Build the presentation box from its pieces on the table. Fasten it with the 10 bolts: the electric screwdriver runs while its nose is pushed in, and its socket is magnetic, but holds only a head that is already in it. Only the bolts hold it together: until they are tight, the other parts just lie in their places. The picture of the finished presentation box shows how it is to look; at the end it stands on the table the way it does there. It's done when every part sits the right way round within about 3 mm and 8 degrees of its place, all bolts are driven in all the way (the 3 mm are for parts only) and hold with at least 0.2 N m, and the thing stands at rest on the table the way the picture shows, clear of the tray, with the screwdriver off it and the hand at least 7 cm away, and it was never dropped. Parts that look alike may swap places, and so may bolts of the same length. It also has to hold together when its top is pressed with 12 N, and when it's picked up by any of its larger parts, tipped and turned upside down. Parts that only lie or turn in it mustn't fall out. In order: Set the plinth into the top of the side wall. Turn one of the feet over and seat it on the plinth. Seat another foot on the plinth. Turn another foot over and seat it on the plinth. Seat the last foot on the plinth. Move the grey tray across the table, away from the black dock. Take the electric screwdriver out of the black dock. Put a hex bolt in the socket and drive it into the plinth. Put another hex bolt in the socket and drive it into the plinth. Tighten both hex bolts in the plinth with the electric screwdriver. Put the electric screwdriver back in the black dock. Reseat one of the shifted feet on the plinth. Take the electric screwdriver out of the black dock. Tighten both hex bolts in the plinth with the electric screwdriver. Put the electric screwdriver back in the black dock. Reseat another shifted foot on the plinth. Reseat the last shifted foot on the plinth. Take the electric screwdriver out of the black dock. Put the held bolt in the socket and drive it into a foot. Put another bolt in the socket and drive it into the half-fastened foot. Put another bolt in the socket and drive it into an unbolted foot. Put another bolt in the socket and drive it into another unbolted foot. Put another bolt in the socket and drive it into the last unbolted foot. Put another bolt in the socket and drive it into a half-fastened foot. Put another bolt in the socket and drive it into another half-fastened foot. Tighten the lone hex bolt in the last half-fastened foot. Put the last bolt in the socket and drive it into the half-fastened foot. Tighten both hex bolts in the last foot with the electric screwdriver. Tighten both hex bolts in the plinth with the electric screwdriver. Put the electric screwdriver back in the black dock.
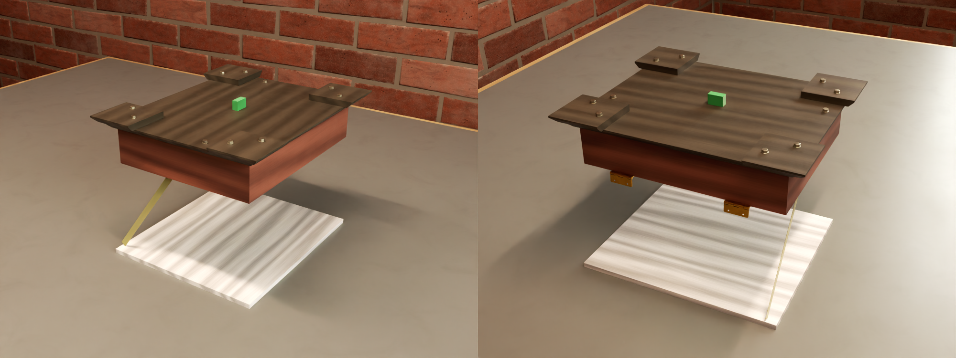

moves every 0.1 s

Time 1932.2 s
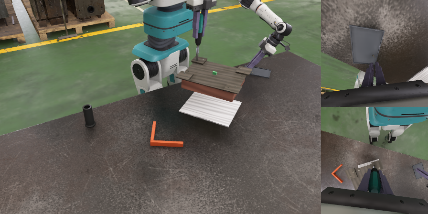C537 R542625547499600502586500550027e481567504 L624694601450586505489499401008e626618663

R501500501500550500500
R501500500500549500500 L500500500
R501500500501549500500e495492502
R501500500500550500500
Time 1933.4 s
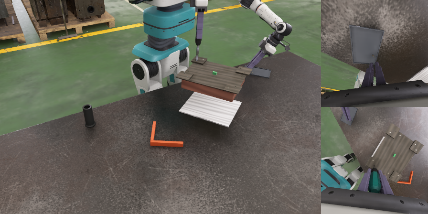C537 R543625546502600499482499402027e478555507 L624694601450586505489499401008e625618663

R500501499500511500500
hold
hold
R500502500
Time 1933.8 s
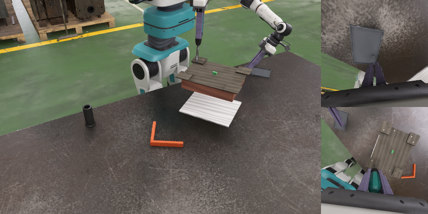C537 R543625546502600499473500404027e478554508 L624694601450586505489499401008e625618663

hold
hold
hold
hold
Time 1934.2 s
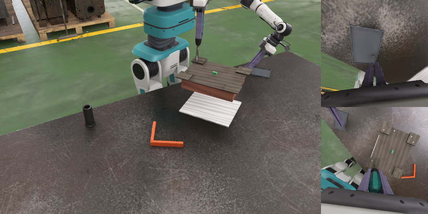C537 R543625546502600499472499404027e478554508 L624694601450586505489499401008e625618663

hold
hold
hold
hold
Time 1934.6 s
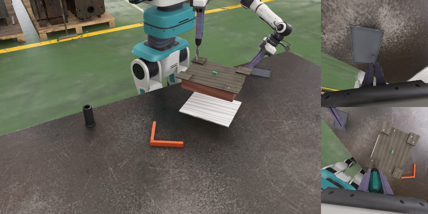C537 R543625546502600499472499404027e478554508 L624694601450586505489499401008e625618663

R500502499500508499500
R500501499500528499500
R500501499500543500500e500490505
R500501499500547500500
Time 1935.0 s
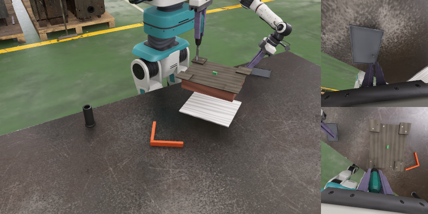C537 R543625546502600498439500421027e477552509 L624694601450586505489499401008e625618663

R500501499500547500500
R500502499500544500500
R500502500500540500500e501489505
R500501500499535500500
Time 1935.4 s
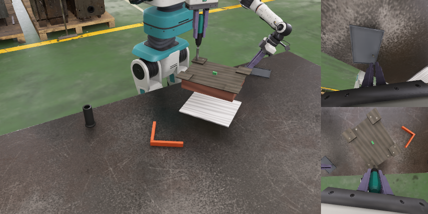C537 R542626546500600498403500475027e478548511 L624694601450586505489499401008e626618663

R500501500499530500500
R500501500500525500500
R499501500500519499500
R499502500500513499500
